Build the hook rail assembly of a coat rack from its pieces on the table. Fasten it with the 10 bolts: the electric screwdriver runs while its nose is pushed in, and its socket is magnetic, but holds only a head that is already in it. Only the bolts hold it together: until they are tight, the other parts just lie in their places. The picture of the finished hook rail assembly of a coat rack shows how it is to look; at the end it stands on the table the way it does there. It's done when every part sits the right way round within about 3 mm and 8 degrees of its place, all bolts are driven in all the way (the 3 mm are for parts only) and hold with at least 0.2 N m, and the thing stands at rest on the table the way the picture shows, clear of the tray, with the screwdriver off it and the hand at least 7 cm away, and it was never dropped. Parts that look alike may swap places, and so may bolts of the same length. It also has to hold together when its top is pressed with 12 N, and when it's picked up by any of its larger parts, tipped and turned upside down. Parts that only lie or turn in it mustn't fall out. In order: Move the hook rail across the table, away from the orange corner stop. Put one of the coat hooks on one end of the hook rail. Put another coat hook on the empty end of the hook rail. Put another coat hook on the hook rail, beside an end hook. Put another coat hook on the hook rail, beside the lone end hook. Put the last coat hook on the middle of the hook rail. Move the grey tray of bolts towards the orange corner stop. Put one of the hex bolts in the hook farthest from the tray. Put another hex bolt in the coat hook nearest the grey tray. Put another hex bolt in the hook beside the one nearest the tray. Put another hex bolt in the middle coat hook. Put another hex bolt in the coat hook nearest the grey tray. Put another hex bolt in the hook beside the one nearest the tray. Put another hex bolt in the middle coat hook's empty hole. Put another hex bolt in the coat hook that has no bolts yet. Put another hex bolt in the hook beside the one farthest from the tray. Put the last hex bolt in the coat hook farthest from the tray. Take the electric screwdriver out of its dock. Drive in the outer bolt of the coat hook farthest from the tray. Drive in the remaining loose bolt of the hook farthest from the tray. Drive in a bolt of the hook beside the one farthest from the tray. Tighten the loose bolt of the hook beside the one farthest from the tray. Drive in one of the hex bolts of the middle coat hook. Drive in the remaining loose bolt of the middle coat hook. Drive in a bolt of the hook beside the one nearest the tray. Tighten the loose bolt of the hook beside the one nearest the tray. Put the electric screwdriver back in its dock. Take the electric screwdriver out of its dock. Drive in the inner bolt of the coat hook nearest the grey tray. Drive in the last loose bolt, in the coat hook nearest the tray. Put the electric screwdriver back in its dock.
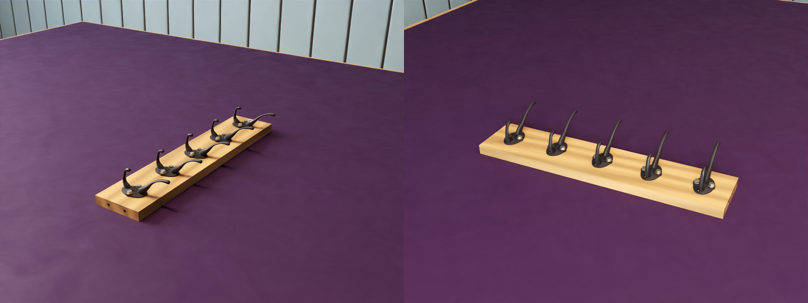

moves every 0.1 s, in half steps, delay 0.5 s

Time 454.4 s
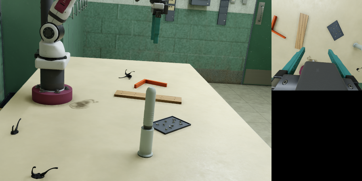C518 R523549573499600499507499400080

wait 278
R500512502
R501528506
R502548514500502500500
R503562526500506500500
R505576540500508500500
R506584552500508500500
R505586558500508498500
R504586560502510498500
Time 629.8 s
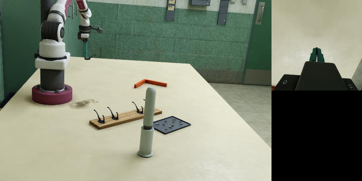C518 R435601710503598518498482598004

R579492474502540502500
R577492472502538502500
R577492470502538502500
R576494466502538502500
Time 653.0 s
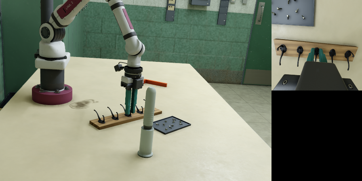C518 R505614540499600500424499435015

R529492492500538500500
R531494492500538500500
R533494492500536498500
R533496494500536498500
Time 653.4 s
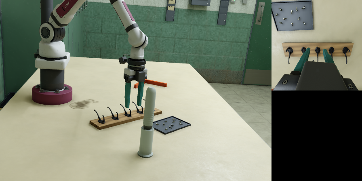C518 R507607539499600499418499443044

R532498494500538498500
R533500494500538498500
R536500496500536500500
R536500496500536500500
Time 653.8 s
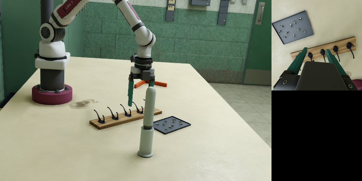C518 R514605537498600500405498470065

R535502494500536498500
R533504494500536498500
R533506494500536498500
R533506494500536498500
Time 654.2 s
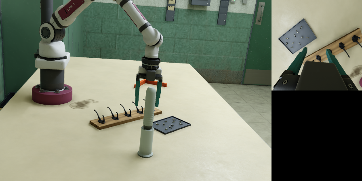C518 R520605535499600500400499497065

R532508496500538498500
R532510496500538498500
R532510494500536498500
R530510494500536498500
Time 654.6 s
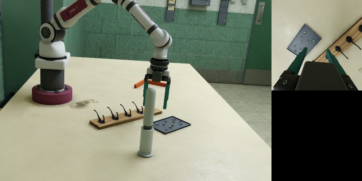C518 R526605534499600501402499521065

R526516495500536498500
R524524495500530500500
R520528498500522500500
R512526499500512498500
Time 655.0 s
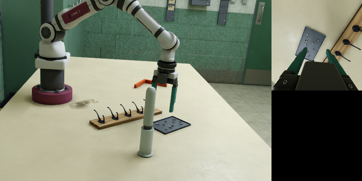C518 R533607532499600501413499550065

R504518498
R502508498
hold
hold
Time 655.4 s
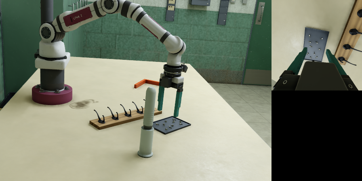C518 R538609531500600501427499568065

R500500500
hold
hold
hold
